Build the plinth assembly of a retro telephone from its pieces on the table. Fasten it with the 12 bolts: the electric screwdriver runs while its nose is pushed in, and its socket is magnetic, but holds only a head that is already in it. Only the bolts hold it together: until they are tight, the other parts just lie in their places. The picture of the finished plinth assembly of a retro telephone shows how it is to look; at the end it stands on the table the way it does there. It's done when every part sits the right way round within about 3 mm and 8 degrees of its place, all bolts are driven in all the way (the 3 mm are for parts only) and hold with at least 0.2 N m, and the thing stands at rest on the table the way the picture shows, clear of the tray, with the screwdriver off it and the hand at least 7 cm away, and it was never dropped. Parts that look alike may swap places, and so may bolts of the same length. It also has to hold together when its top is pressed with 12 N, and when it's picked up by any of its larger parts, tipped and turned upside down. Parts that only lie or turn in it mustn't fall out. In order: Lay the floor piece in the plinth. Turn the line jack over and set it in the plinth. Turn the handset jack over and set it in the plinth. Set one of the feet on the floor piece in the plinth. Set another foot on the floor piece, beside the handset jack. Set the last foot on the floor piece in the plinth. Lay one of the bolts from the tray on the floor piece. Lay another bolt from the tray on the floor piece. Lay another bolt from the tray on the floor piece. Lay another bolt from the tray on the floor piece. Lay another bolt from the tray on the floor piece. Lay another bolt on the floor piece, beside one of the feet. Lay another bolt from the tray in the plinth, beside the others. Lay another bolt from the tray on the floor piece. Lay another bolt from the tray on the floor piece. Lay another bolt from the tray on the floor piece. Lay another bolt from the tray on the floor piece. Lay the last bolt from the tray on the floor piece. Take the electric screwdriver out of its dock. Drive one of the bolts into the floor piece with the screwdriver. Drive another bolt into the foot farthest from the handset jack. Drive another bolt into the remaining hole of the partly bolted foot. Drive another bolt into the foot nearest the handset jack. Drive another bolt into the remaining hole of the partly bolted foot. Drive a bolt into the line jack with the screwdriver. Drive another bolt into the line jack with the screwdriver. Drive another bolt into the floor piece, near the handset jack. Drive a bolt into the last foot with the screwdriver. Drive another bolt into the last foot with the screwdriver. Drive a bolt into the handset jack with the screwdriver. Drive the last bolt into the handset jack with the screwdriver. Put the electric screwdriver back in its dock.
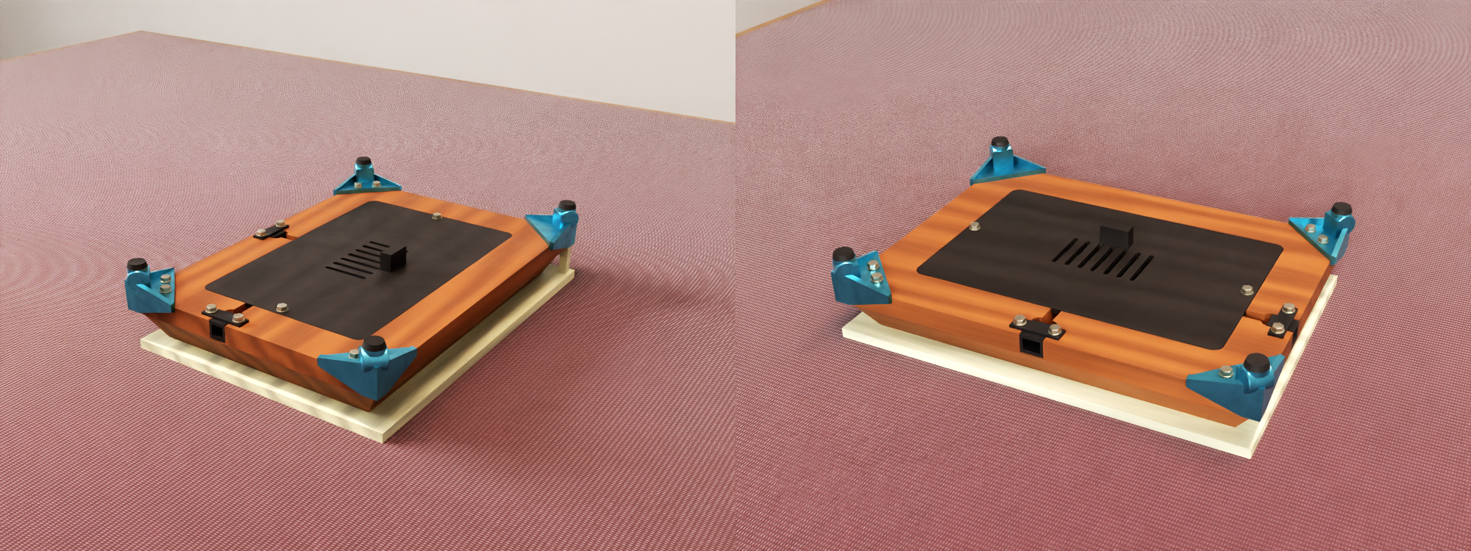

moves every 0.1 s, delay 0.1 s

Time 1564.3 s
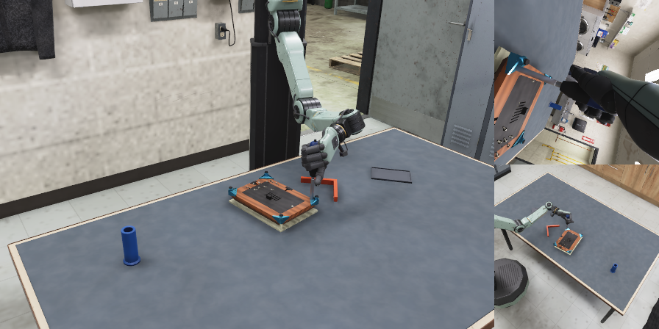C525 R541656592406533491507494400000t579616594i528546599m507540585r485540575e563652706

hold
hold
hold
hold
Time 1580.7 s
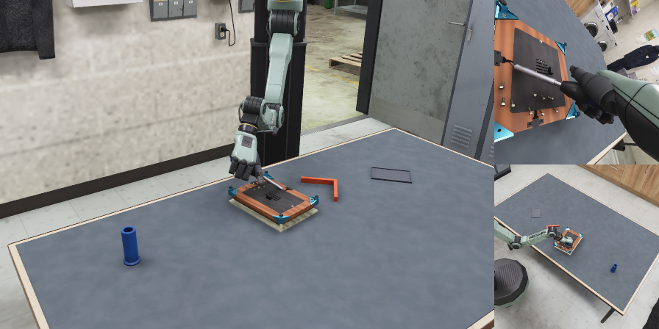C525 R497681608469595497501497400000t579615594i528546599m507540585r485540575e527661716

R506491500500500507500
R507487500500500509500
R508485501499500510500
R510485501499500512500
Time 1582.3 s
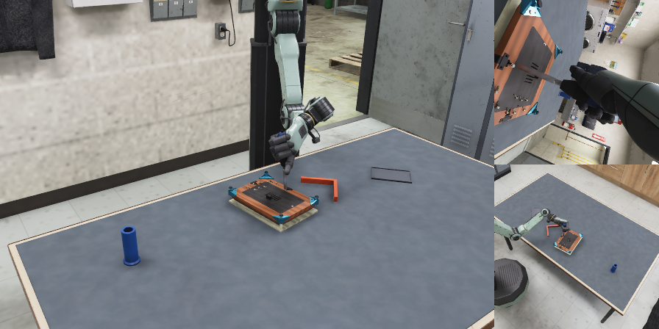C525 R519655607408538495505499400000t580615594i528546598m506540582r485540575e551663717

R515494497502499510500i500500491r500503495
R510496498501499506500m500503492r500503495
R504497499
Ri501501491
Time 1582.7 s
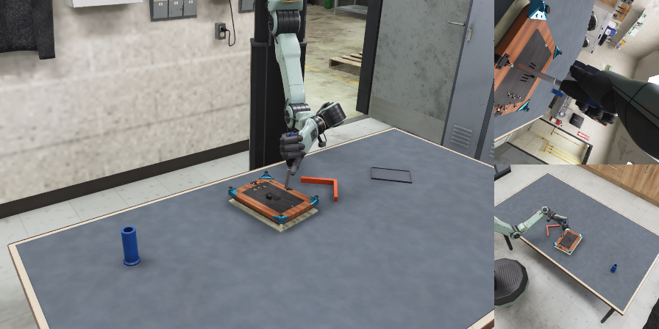C525 R525652606403524495506503400000t580615594i528545597m506539581r485539574e556661716

Rm500503492r499503495
hold
Ri500501491
Rr500503495
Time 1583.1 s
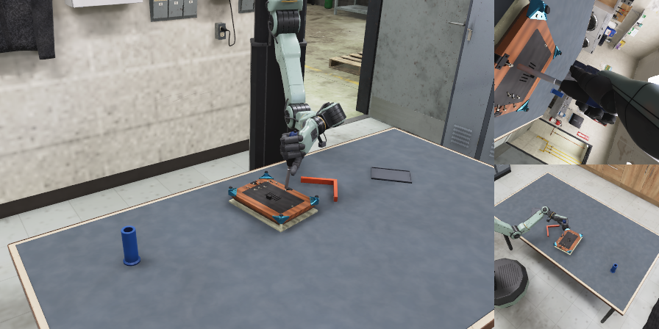C525 R525652606403524495506502400000t580615594i528545597m506539581r485539573e556661716

hold
Ri501501491
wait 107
R501500502500500500500
R502501505499500501500
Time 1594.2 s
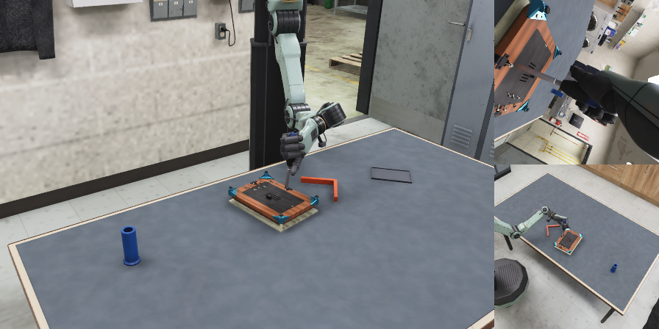C525 R525652606403524495506502400000t579615594i528545597m507539581r485539573e556661716

R503503507497500502500
R503503507497500502500
R502503506498500502500i500501491
R500502503
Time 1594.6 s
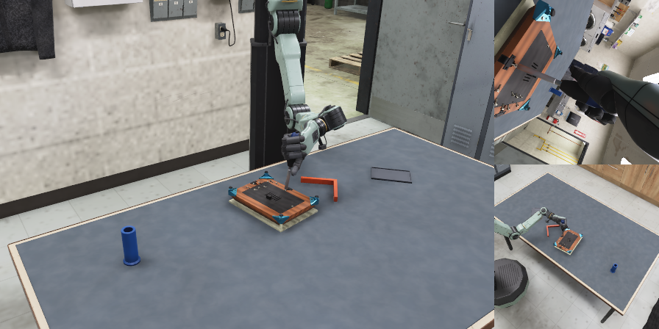C525 R526653609402521494506499400000t579615594i528545597m507539581r485539573e556663720

R499503501r499503495
R499502500500500499500m500503492
R499503500
R499504500r500503495
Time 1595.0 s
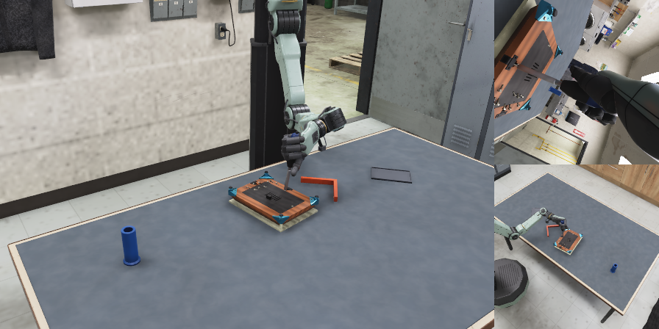C525 R526654609402520493506499400000t579616594i528544597m506538580r485539573e556664721

R499505500i501501491
R498505499r500503495
R498505499
hold
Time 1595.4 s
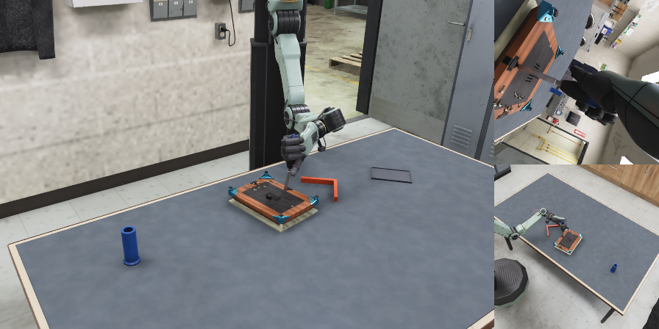C525 R525655609402521493506498400000t579616594i528544596m506538580r485538572e555664721

Ri500501491
R500503500
R500502500
R501499500
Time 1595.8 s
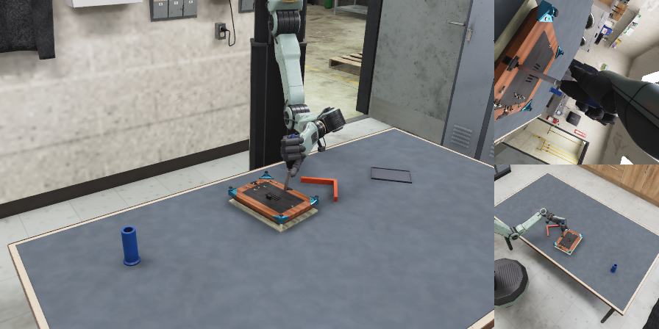C525 R525655609403521493506498400000t579616594i528544596m506538580r485538572e555664721

R502496500
R502494500r499503495
R502491501
R502489501
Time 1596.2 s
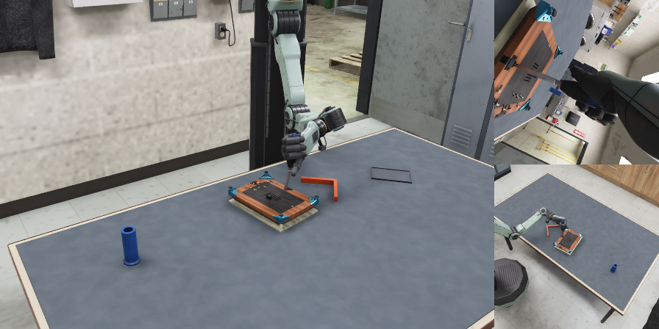C525 R526653609402520494506499400000t579616594i528544596m507538580r485538572e556664720

R501491501i501501490r500503495
R500495500m500503492
hold
hold
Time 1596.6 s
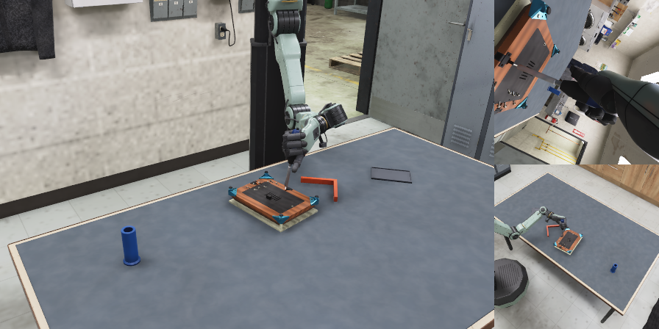C525 R526651609402520493506499400000t579616594i528543596m507538579r485538572e556663720

Rr499503495
hold
hold
hold
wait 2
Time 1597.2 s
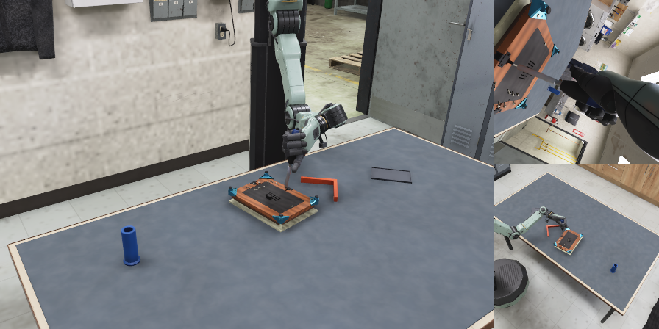C525 R526651609402520494506499400000t579616594i528543596m507538579r485538571e556663720

hold
hold
hold
hold
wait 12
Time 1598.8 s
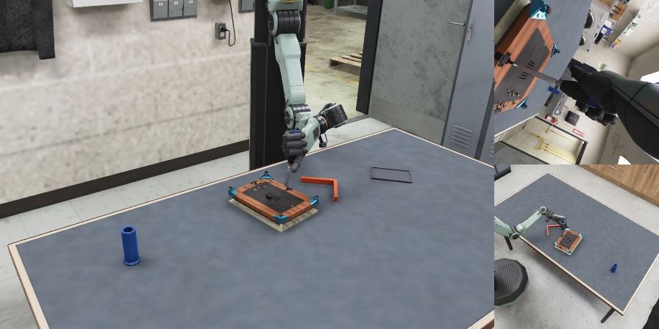C525 R526651609402520494506499400000t579616594i528543596m507538579r485538571e556663720

hold
hold
hold
hold
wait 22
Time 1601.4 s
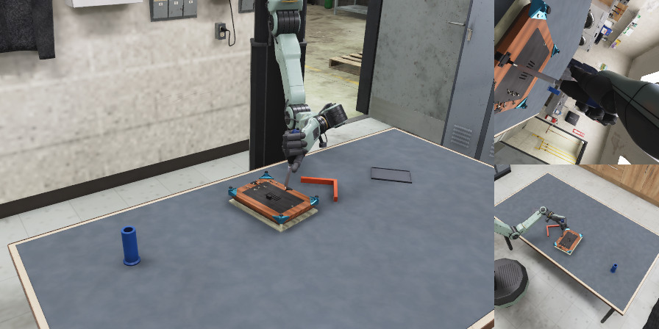C525 R526651609402520494506499400000t579616594i528543596m507538579r485538571e556663720

hold
hold
hold
hold
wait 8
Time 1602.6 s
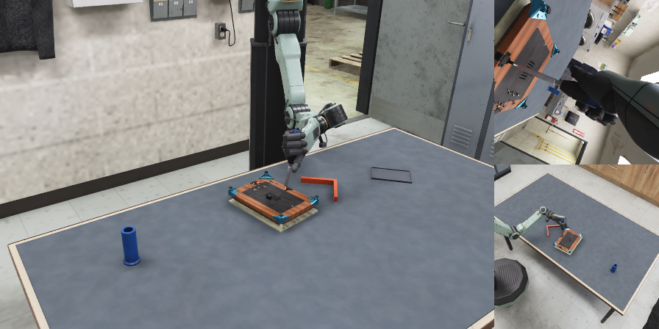C525 R526651609402520494506499400000t579616594i528543596m507538579r485538571e556663720

Rr500503495
R501496499500499499500
R504489496500498499500
R509484489500496497500
